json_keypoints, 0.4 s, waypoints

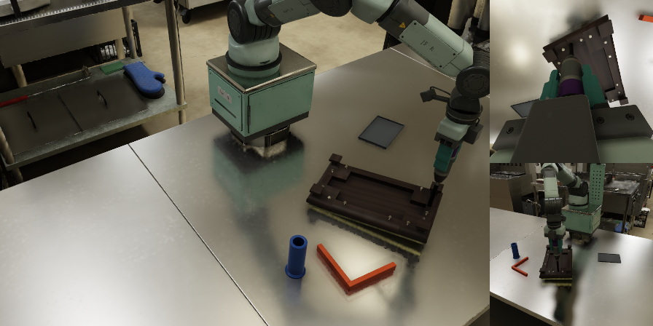R 567 114 209, 0 2 -100, 20 -98 -2, 33. Camera 972 -709 882, -63 42 -65, 56 83 0
{"arm": {"points": [566.7, 110.8, 328.9, 561.1, 139.8, 209.6, 572.0, 87.7, 208.3]}}

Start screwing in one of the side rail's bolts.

{"arm": {"points": [564.0, 114.9, 319.2, 561.2, 124.7, 199.2, 565.3, 105.1, 199.1]}}
